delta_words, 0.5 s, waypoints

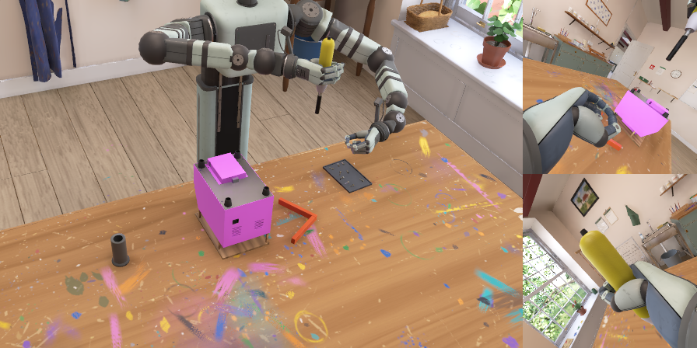R 258 734 1371, 94 -1 34, 34 -1 -94, 0, tips 13 37 102, 18 40 104, 6 39 103, -10 37 100. L 318 1017 1422, -98 17 -6, -6 2 100, 0, tips 15 -35 90, 16 -45 91, 6 -37 53, -9 -36 47. Base. Camera 1218, 4 63 78, 100 -7 0

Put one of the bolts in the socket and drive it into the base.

R right 0 tipaway 0t506521490i497474481m498495496r500500500 L left 19 up 15 near 33 tipnear 2 ccw 15 tipleft 10t500495498i500505497m500500500r500500500 B500500500
